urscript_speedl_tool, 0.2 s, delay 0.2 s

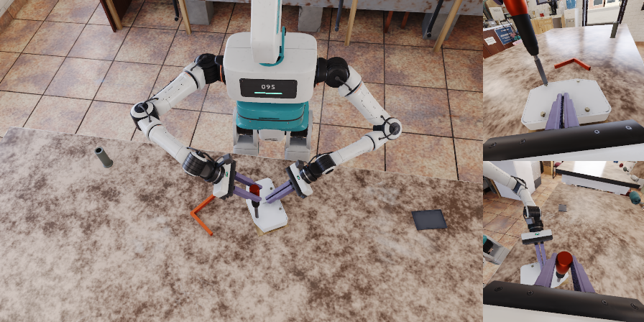R -30 1148 600, 72 69 -5, -8 1 -100, 34. L 13 1343 672, -81 52 -27, -32 0 95, 4. Base. Camera 2176, -6 84 54, 100 7 0

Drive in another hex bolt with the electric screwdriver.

speedl(in_tool([-0.014, -0.002, 0.014, 0.00, 0.00, 0.00]), a=5) # right
rq_move(206) # right
speedl(in_tool([0.000, 0.000, 0.000, 0.00, 0.00, 0.00]), a=5) # left
rq_move(241) # left
set_base([0.000, 0.000, 0.00])
